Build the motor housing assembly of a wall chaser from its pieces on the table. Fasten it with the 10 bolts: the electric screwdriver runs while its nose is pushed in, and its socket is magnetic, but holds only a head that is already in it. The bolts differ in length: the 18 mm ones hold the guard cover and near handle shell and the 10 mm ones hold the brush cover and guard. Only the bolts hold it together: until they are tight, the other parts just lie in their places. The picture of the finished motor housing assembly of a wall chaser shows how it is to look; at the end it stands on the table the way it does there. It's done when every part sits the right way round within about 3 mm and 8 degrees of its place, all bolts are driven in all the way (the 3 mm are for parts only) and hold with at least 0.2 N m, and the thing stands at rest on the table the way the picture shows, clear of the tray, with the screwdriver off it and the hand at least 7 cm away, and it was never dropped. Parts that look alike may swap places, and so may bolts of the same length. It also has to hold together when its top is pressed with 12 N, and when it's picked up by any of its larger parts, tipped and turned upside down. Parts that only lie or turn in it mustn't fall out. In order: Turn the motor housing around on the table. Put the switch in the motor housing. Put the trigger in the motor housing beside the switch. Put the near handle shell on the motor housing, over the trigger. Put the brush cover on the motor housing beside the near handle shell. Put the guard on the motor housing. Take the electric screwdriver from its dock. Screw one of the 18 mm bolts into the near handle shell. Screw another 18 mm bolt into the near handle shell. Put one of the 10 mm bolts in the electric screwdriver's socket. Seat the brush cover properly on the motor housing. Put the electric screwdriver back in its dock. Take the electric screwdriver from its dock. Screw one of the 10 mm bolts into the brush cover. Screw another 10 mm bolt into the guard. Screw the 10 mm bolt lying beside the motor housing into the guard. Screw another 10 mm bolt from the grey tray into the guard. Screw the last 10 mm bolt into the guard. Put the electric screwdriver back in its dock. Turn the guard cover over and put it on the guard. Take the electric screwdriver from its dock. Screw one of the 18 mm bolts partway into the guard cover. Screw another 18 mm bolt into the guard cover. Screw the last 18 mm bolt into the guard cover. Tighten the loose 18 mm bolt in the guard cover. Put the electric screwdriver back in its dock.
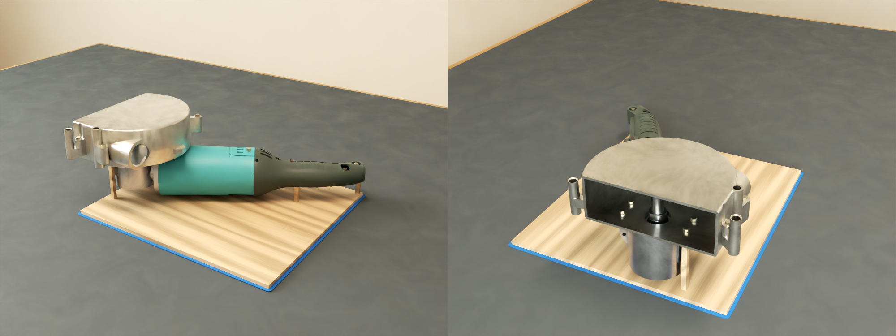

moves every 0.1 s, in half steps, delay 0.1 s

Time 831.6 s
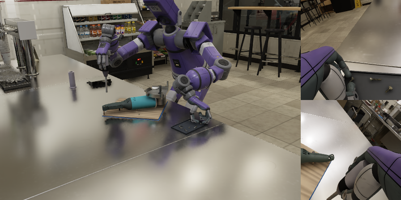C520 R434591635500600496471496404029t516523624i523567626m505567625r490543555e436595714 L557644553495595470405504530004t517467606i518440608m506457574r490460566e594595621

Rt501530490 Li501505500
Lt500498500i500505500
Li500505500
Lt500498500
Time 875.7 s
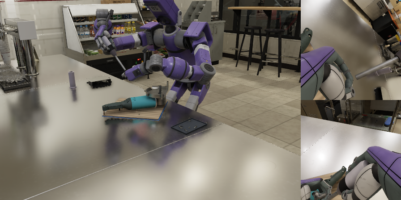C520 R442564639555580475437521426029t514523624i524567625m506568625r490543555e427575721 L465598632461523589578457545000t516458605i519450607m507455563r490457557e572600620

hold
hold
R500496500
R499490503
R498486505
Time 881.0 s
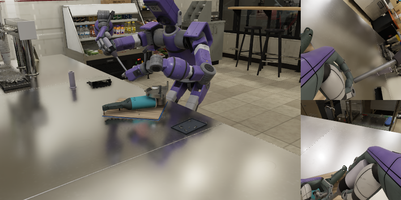C520 R444566638555580475436521426029t515523624i523567626m506568625r490543555e427576721 L465599632461523589578457545000t516458606i520450608m507455564r490457557e572600620

R489482504
R481472507
R481470507
R491480505
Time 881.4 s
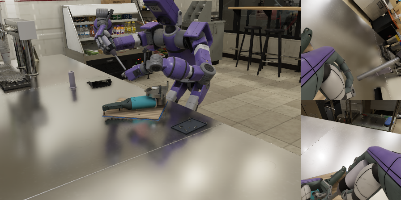C520 R442563639555580475437521426029t515523624i523567626m506568625r490543555e427574721 L465598632461523589578457545000t516458606i520450608m507455564r490457557e572600620

hold
R500498500
hold
hold
hold
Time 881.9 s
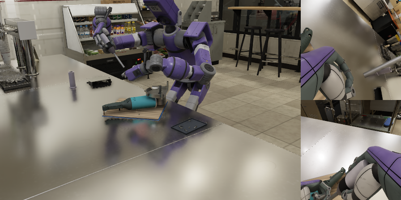C520 R440561639555580475437521426029t515523624i523567626m506568625r490543555e427573721 L465598632461523589578457545000t516458606i520450608m507455564r490457557e572600620

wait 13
Rt502529490
hold
hold
hold
Rt504530490
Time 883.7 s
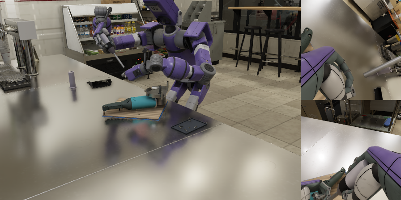C520 R440561639555580475437521426029t514523624i523567626m506568625r490543555e427573721 L465598632461523589578457545000t516458606i520450608m507455564r490457557e572600620

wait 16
Rt504530490
hold
hold
hold
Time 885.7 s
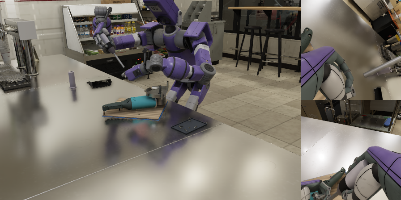C520 R440561639555580475437521426029t514523624i523567626m506568625r490543555e427573721 L465598632461523589578457545000t516458606i520450608m507455564r490457557e572600620

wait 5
Rt505530490
hold
hold
Rt503530490
hold
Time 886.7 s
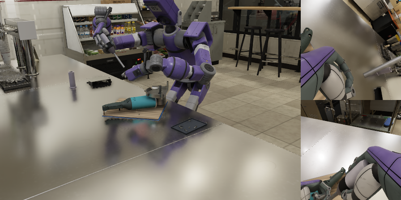C520 R440561639555580475437521426029t515523624i523567626m506568625r490543555e427573721 L465598632461523589578457545000t516458606i520450608m507455564r490457557e572600620

hold
hold
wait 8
Rt502529490
hold
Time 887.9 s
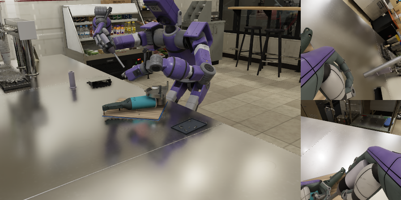C520 R440561639555580475437521426029t515523624i523567626m506568625r490543555e427573721 L465598632461523589578457545000t516458606i520450608m507455564r490457557e572600620

hold
hold
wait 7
Rt504529490
hold
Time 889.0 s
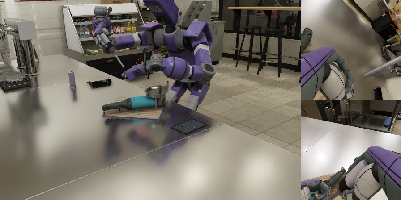C520 R440561639555580475437521426029t514523624i523567626m506568625r490543555e427573721 L465598632461523589578457545000t516458606i520450608m507455564r490457557e572600620

hold
hold
hold
hold
hold
hold
Rt503529491
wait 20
Ri499483494
hold
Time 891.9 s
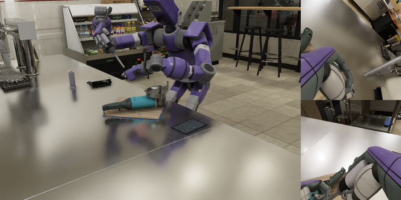C520 R440561639555580475437521426030t515523624i523567626m506568625r490543555e427573721 L465598632461523589578457545000t516458606i520450608m507455564r490457557e572600620

hold
hold
hold
hold
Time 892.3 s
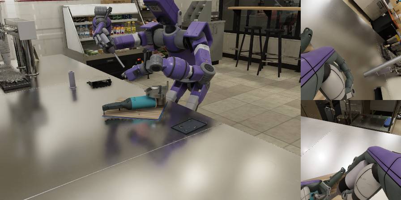C520 R440561639555580475437521426029t514523624i525566625m506568625r490543555e427573721 L465598632461523589578457545000t516458606i520450608m507455564r490457557e572600620

hold
hold
hold
Rt504530490
hold
hold
Rt505530490
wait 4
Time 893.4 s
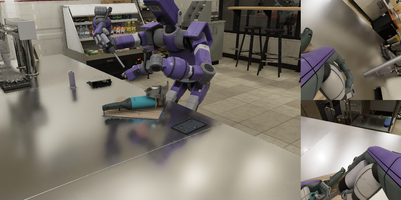C520 R440561639555580475437521426029t515523624i525566625m506568625r490543555e427573721 L465598632461523589578457545000t516458606i520450608m507455564r490457557e572600620

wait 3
Ri496483494
hold
hold
Ri498483494
hold
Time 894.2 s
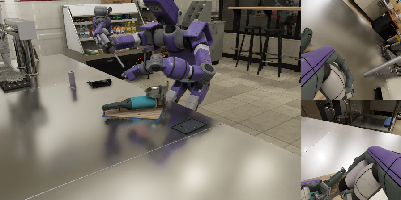C520 R440561639555580475437521426029t515523624i523567625m506568625r490543555e427573721 L465598632461523589578457545000t516458606i520450608m507455564r490457557e572600620

hold
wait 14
Rt503530490
hold
hold
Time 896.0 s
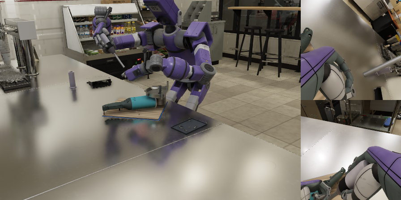C520 R440561639555580475437521426029t515523624i524567625m506568625r490543555e427573721 L465598632461523589578457545000t516458606i520450608m507455564r490457557e572600620

hold
hold
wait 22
R498496501 L505500492
R496494501 L514500474
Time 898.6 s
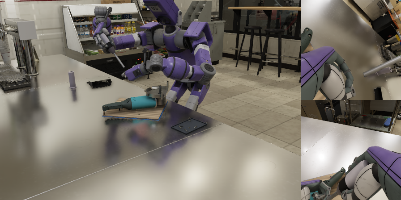C520 R440561640555580475437521426029t515523624i524567625m506568625r490543555e427573721 L465598631461523589578457545000t516458606i520450608m507455564r490457557e572600620

R493490505 L527500452497496497500t503491495i502508494
R491486505 L544500435492488490500t502498498i500501497m500501504r500501503
R490484508 L559500427490476484500t502507501i499491499m500501507r500501505e559464487
R488484509501498502500 L567500428485468478500t502511501i499488500m499501509r500501505
